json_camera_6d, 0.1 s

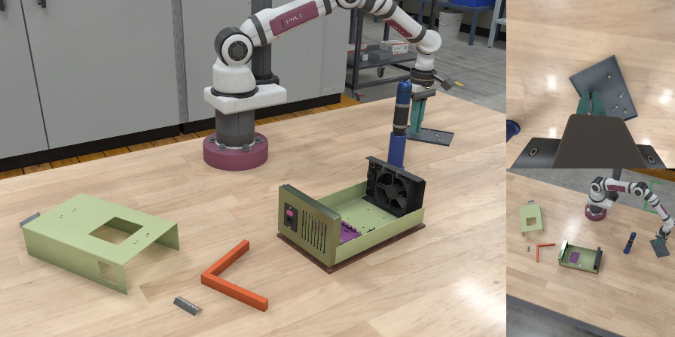R 460 -111 1495, 0 90 43, 86 -22 47, 6. Camera 583, 0 -90 -44
{"arm": {"position": [0.460, -0.111, 1.495], "rotation": [-0.517, -0.372, 0.771, 0.856, -0.221, 0.467], "gripper": 0.006}}

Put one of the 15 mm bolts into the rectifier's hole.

{"arm": {"position": [0.460, -0.105, 1.498], "rotation": [-0.561, -0.360, 0.746, 0.828, -0.240, 0.507], "gripper": 0.021}}
